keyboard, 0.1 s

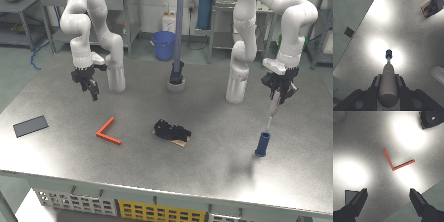R -328 747 1021, -1 100 0, 64 0 -77, 85. L 419 665 890, 2 100 0, -48 1 88, 30. Camera 978, 0 64 77, 100 0 0

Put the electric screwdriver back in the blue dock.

L> f8 x10
